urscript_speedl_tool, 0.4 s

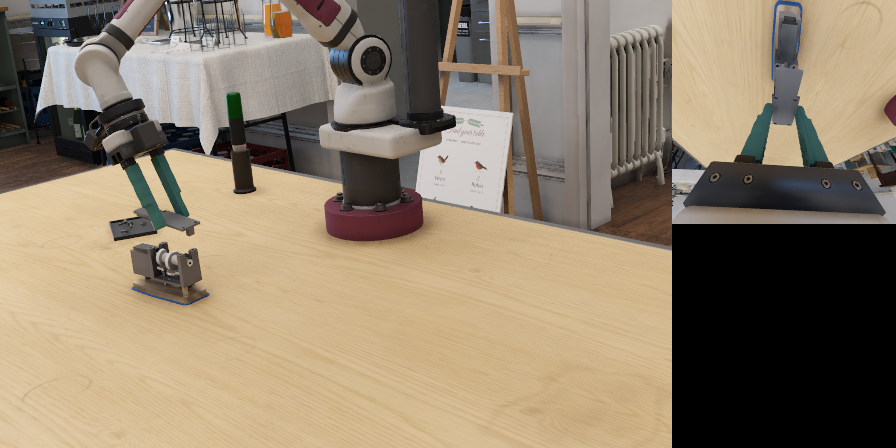R -278 379 1311, 33 92 -22, 64 -5 77, 33. Camera 505, -3 30 95, 100 9 0

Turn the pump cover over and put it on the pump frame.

speedl(in_tool([0.049, -0.007, 0.031, 0.09, -0.25, -0.01]), a=5)
rq_move(255)
